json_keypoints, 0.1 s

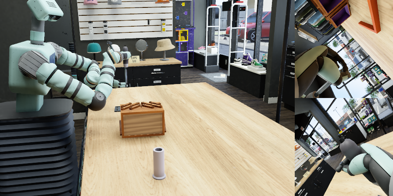R 498 169 345, -7 99 -9, 100 7 -4, 0, tips 11 46 98, 17 25 96, 5 35 64. L 501 105 176, 89 42 -17, -43 91 0, 0, tips 15 -34 91, 16 -44 92, 6 -36 59. Base. Camera 354 -1507 543, 16 95 -27, 99 -17 -3
{"right": {"points": [506.2, 49.4, 355.6, 487.8, 168.0, 345.7, 507.8, 169.3, 344.9], "thumb": [10.9, 46.4, 97.5], "index": [17.2, 25.5, 96.0], "middle": [4.9, 35.1, 64.1]}, "left": {"points": [394.1, 55.0, 197.1, 496.8, 114.2, 176.1, 505.3, 96.1, 176.2], "thumb": [14.7, -33.8, 90.6], "index": [15.8, -44.4, 91.6], "middle": [5.6, -36.4, 58.6]}, "base": [0.0, 0.0, 0.000]}

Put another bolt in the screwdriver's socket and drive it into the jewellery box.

{"right": {"points": [505.1, 49.4, 355.5, 486.8, 167.9, 345.1, 506.7, 169.2, 344.3], "thumb": [19.9, 59.3, 90.5], "index": [18.5, 18.3, 91.0], "middle": [5.1, 35.2, 60.7]}, "left": {"points": [394.0, 54.9, 196.9, 496.7, 114.1, 175.9, 505.2, 96.0, 176.0], "thumb": [14.2, -35.8, 89.5], "index": [16.0, -42.6, 90.4], "middle": [5.6, -36.4, 58.5]}, "base": [0.0, -0.1, 0.000]}
